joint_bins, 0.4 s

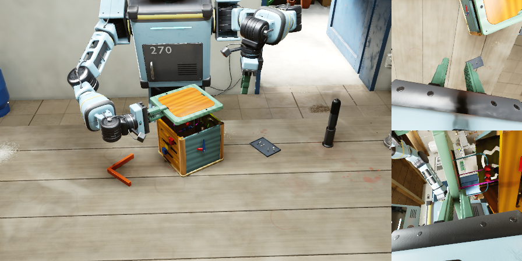R joints 83 22 -72 58 -23 88 -7, 494 -29 264, -52 85 1, -1 1 -100, 14. L joints 128 41 -95 79 108 -97 -54, 550 259 384, -1 -11 -99, -100 6 0, 33. Torso joints 464. Base. Camera 1756 80 1049, -82 1 -57, 2 100 -2

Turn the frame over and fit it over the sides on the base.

118 115 125 99 121 141 108 0 128 128 128 128 128 128 128 76 128 128 128 128
